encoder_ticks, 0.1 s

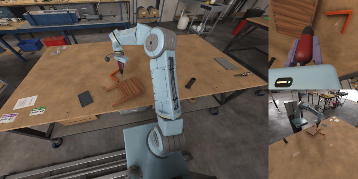R joints 3 38 33 79 -40 84 51, 597 173 237, -6 6 -100, 71 70 0, 30. Torso joints 457. Base. Camera 13 170 676, 60 -12 -79, -20 -98 0
2080,2476,2418,2948,1599,2999,2629,30,457,0,0,2048

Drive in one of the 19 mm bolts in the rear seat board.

2080,2478,2418,2950,1599,2996,2630,0,457,0,0,2048
